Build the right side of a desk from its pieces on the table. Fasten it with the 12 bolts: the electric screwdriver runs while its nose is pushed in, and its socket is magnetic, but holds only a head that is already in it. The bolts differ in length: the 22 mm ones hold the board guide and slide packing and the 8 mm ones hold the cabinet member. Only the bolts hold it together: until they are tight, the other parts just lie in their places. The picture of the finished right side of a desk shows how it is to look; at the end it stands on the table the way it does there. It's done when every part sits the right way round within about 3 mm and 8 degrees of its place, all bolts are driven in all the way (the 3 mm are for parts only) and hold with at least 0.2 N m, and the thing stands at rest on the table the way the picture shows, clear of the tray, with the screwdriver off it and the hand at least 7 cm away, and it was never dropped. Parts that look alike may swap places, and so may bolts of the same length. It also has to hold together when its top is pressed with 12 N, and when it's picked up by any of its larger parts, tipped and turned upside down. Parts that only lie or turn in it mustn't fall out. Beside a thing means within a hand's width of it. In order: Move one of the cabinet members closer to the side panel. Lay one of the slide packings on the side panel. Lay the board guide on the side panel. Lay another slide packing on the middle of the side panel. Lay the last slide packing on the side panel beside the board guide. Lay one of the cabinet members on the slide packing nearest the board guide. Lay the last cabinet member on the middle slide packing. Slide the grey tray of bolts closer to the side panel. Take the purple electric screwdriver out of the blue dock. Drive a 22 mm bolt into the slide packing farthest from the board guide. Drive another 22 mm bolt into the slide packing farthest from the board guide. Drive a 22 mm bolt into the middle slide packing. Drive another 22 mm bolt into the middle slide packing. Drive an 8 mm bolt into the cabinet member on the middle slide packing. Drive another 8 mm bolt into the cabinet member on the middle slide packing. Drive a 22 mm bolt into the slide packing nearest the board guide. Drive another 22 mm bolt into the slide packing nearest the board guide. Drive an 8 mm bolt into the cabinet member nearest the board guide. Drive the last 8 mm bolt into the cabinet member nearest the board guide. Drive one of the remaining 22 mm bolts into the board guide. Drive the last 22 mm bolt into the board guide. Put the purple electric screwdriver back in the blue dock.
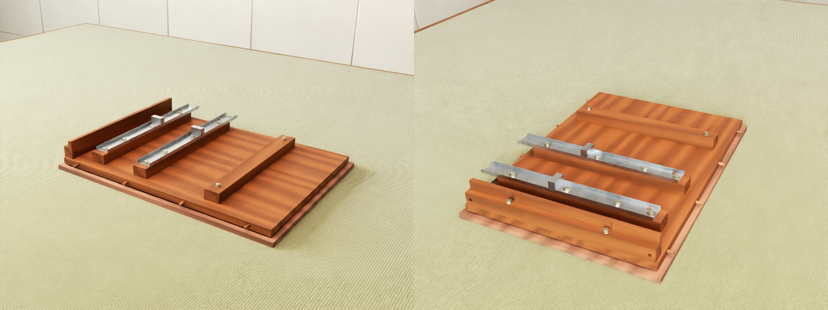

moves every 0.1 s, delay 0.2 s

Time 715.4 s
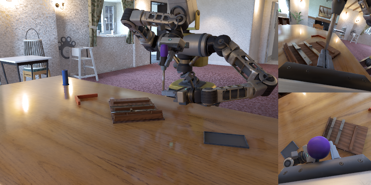C515 R528540514461585465434500575029e490486574 L529571516421509560560500580002e640559506

hold
L499496500
hold
hold
L500500500
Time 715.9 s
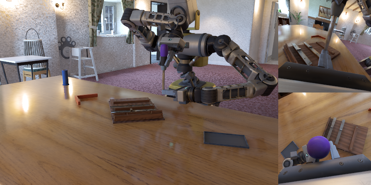C515 R528540514460585465434500575029e490486574 L529570516421509560561500580000e640559506

R501503500500500500500 L501502500
L501502501
L500503501
hold
R500501500
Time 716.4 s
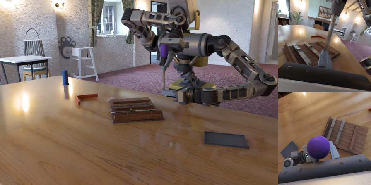C515 R528540514460585465434500575029e491486573 L529571516421509560560500580000e640560507

hold
hold
hold
hold
hold
hold
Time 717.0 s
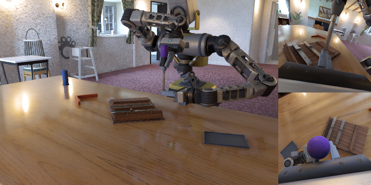C515 R528540514460585465434500575029e490486573 L529571516421508560560500580000e640560507

hold
hold
hold
hold
hold
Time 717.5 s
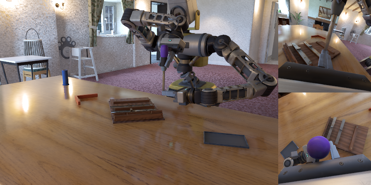C515 R528540514461585465434500575029e490486573 L529571516421508560560500580000e640560507

hold
hold
hold
hold
hold
